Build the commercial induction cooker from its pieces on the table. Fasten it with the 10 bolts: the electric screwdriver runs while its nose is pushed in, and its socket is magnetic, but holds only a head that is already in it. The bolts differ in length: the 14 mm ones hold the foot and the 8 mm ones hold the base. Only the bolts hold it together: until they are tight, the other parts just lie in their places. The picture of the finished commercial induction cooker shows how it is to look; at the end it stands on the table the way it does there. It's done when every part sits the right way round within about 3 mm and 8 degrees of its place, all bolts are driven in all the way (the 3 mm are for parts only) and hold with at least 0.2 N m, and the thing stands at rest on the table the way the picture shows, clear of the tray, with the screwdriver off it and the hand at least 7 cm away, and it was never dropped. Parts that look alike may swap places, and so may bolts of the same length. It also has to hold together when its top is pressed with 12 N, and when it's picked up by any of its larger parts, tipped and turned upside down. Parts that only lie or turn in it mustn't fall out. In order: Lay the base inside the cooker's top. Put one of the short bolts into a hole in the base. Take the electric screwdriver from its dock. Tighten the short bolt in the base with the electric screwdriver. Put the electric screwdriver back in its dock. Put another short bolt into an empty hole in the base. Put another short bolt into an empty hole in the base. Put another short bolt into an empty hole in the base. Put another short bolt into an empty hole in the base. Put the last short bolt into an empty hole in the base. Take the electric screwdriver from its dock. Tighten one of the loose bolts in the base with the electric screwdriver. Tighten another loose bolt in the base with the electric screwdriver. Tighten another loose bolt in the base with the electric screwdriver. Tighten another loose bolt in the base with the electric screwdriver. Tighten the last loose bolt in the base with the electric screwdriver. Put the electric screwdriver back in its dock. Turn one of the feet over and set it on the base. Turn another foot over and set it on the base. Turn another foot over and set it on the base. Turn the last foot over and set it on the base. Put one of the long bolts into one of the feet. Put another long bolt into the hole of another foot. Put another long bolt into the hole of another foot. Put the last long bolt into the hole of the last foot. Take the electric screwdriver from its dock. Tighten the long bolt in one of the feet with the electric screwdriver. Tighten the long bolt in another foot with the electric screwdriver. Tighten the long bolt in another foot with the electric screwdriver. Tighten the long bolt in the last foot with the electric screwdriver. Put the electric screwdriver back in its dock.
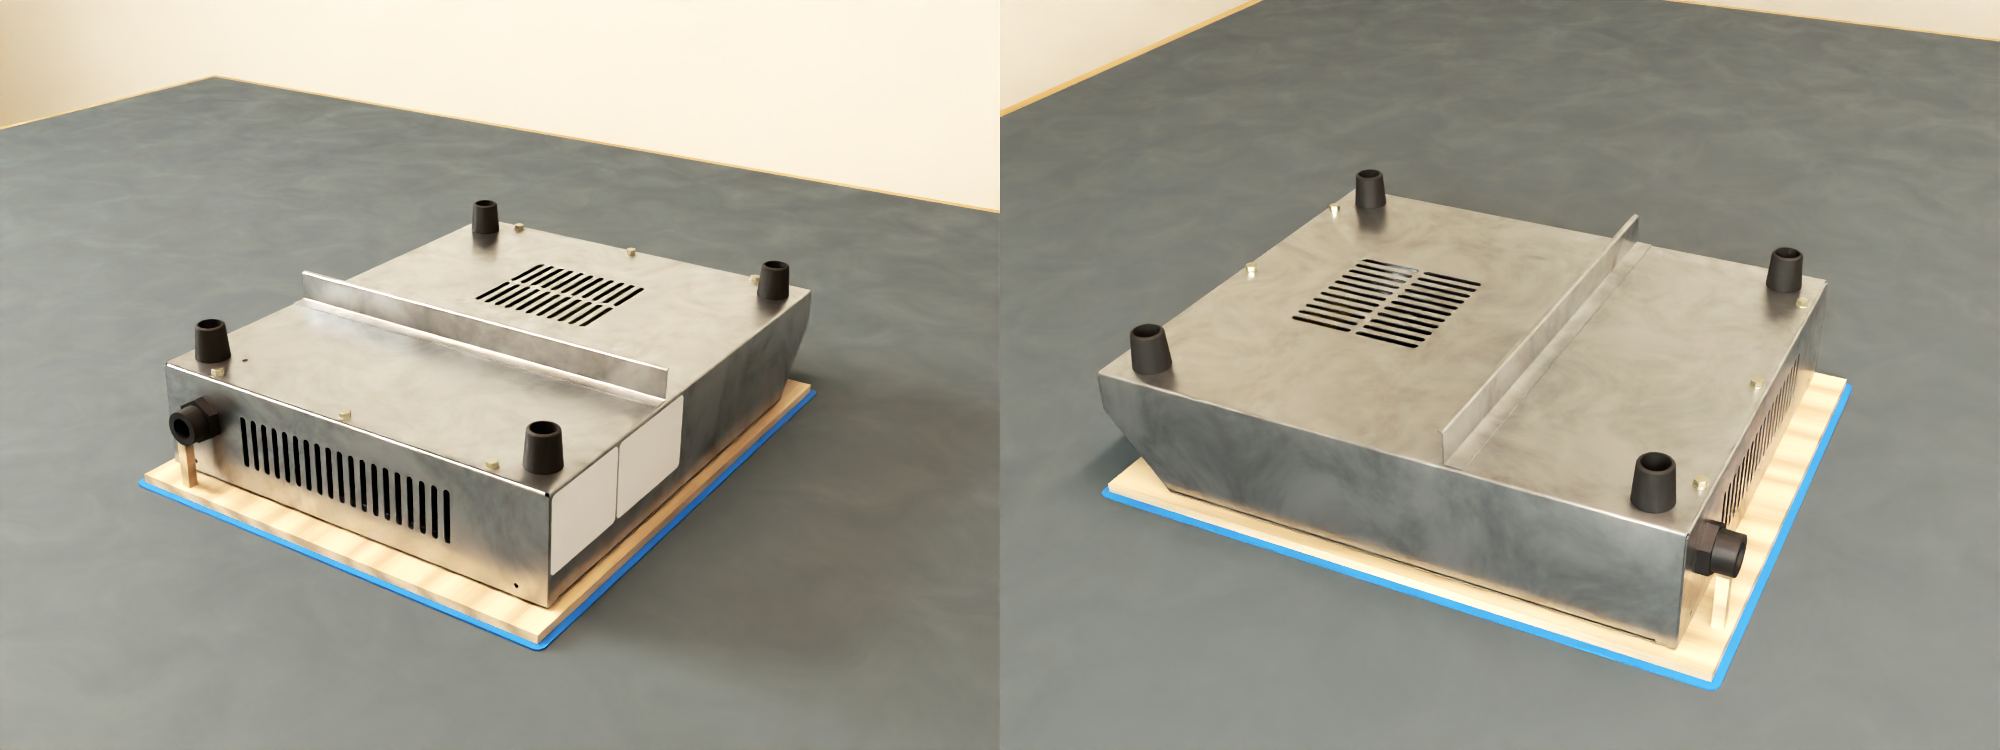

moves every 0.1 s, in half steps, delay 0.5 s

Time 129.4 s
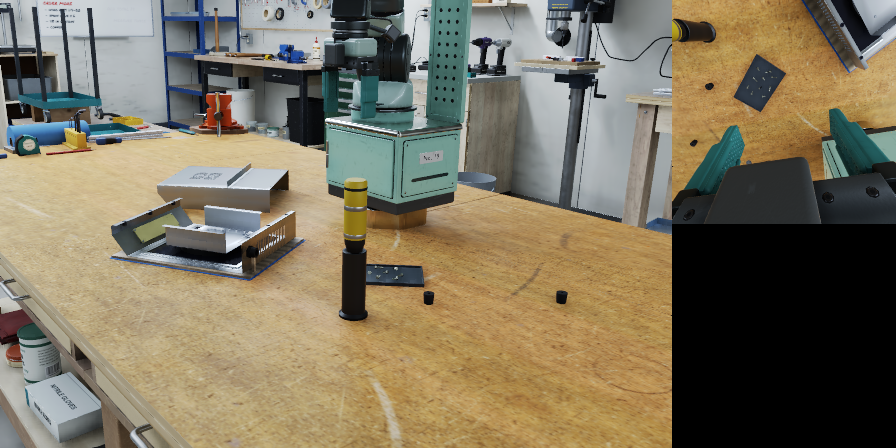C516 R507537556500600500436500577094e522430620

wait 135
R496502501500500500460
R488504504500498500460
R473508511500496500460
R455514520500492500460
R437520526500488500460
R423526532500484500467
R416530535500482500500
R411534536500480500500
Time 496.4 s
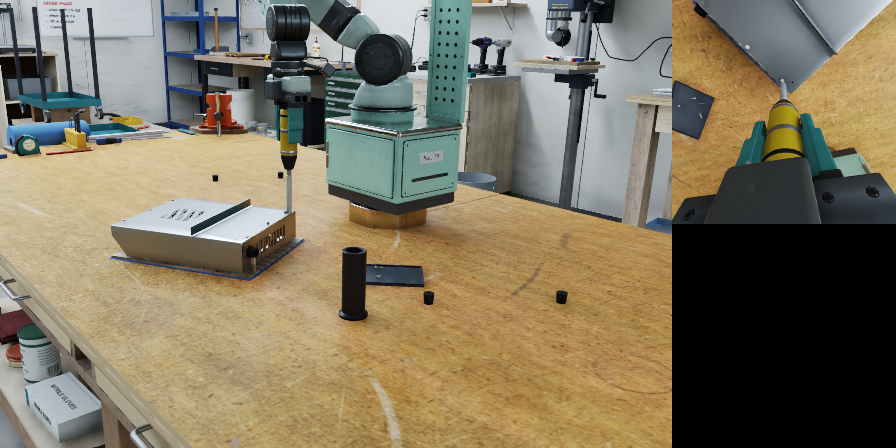C516 R477556593500600500442500581036e457460662

hold
hold
hold
hold
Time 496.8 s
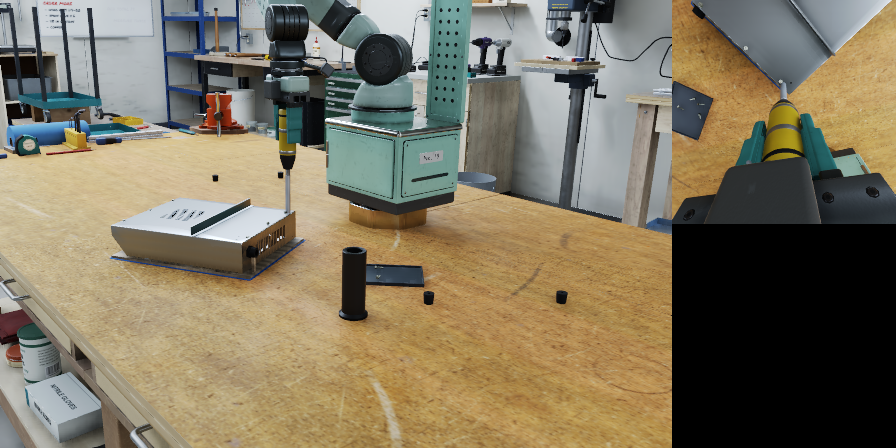C516 R476556593500600500442500581036e457460663

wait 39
R500494500
R500486500
R496466498499500498500
R490446500496500495500e510500538
R472446509490500485500
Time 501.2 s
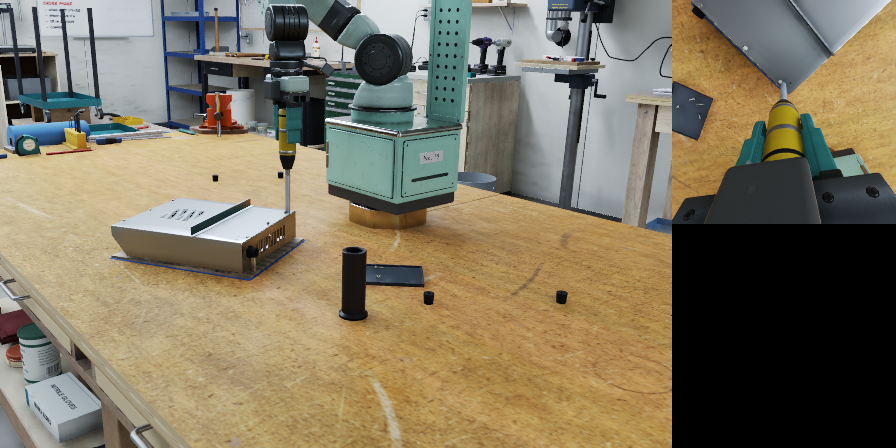C516 R476556593500600500442500581036e457460663

R454460519483500472500
R443486524477500464500
R442512523476500463500
R443532522477500464500
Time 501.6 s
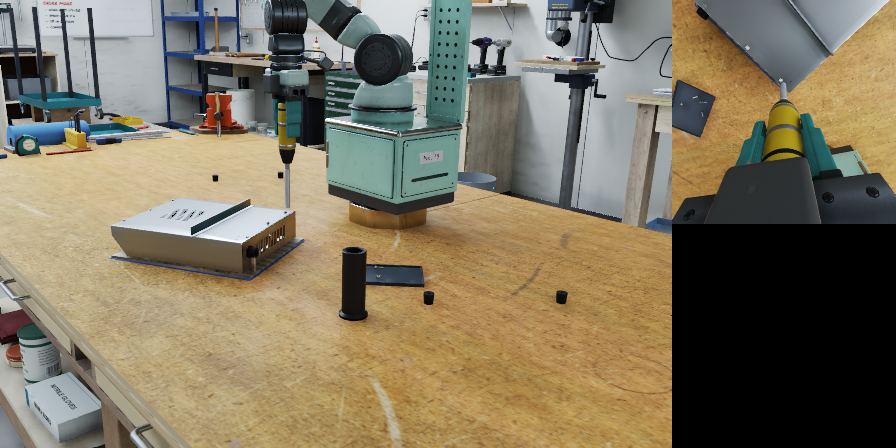C516 R476551593501600500442501581036e458459665

R451542518478500469500
R461544515484500477500
R471542508489500483500
R482532504495500491500
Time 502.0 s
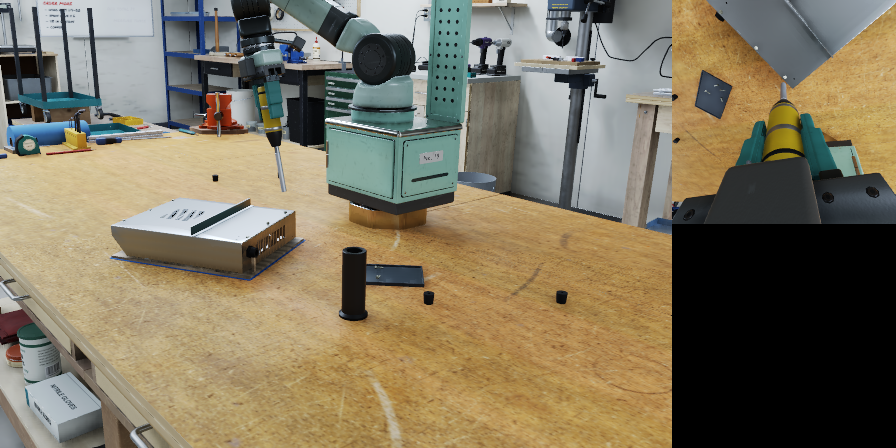C516 R466545597521597487444523580036e456470682

R494522502498500497500
R498510501
hold
hold
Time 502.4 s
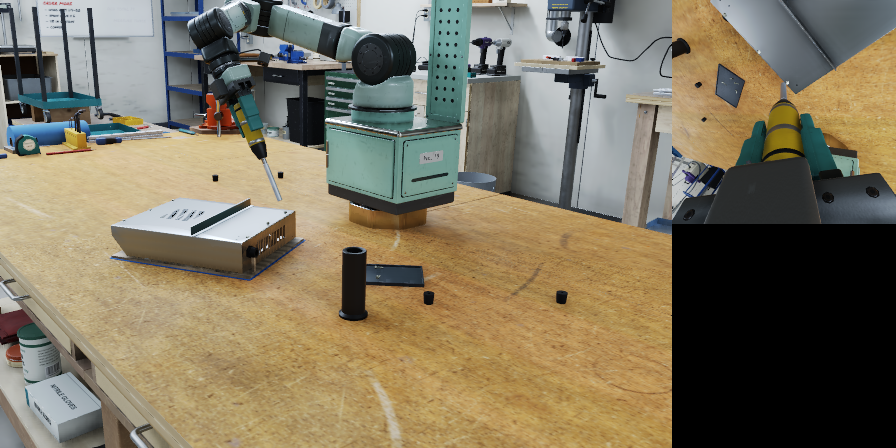C516 R457554600541588474451545575036e452492694

R500498500
hold
hold
hold
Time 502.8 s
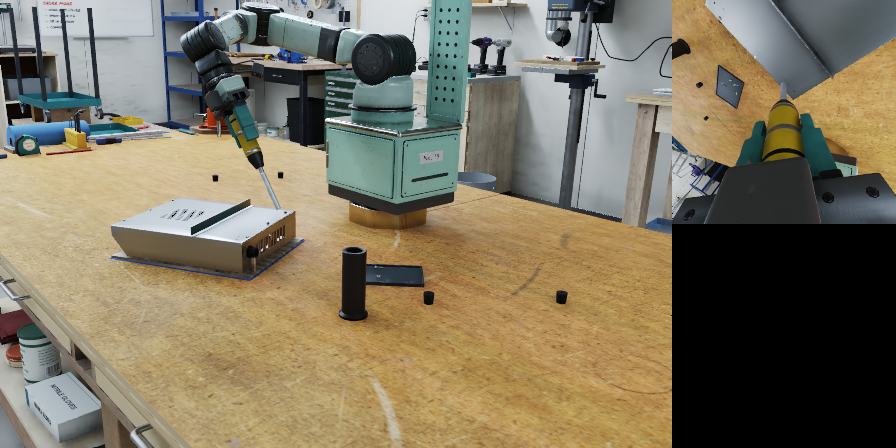C516 R455558601543586473452547574036e451498695

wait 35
R501496502
R502494503497500500500
R507494509492502503500
R512498516491504507500
R511500517491504507500
R507500509492502503500
R504500505
hold
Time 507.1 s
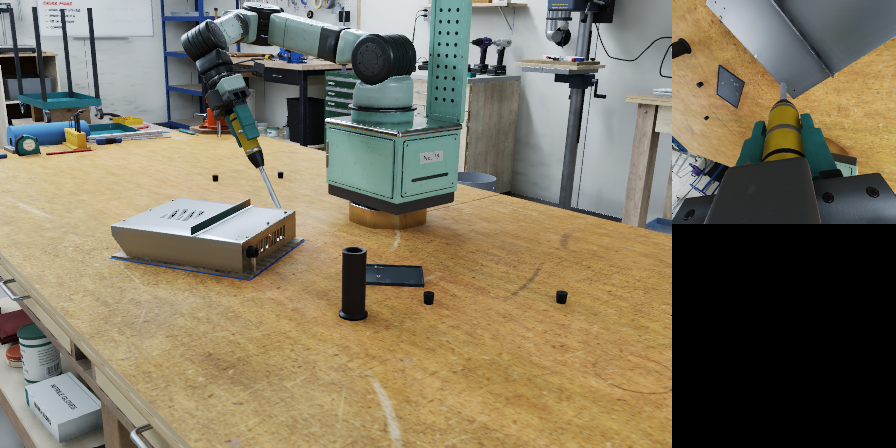C516 R456558601543586472452548574036e451498696

hold
hold
hold
hold
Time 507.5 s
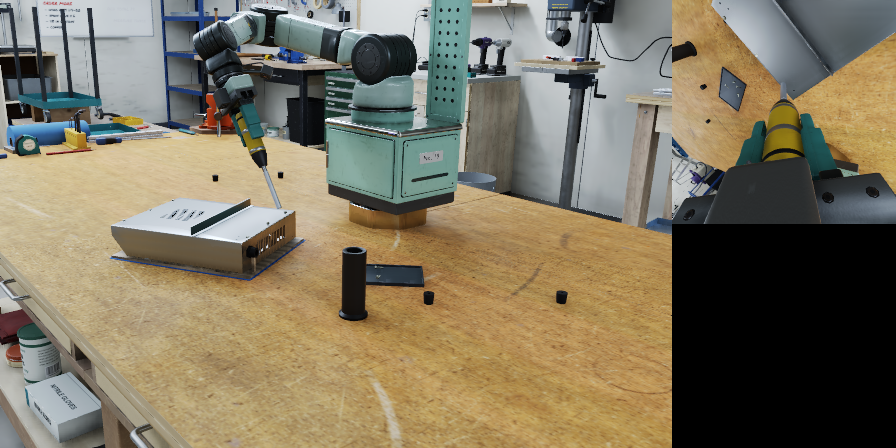C516 R458558604538586466452550572036e455499702

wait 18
R501498502
R505500503
R506502505
R506504505
R508504504
R510504503
R506504501
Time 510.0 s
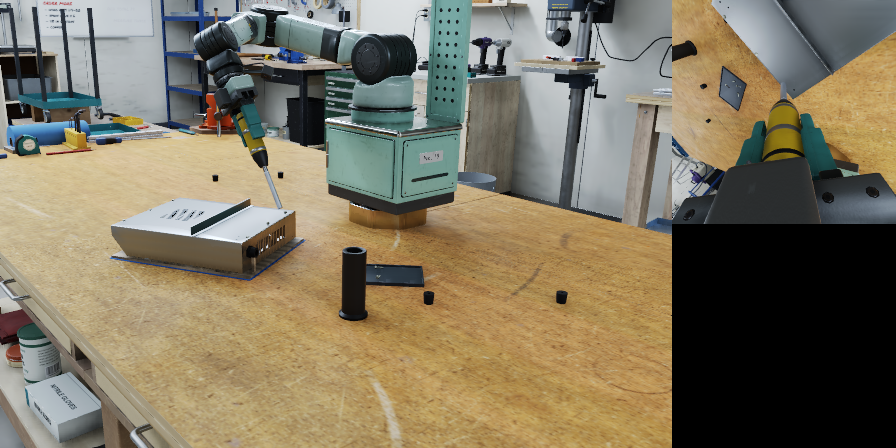C516 R458558604538586466452550572036e456499703

R502504499
R502502499
R502502499
hold
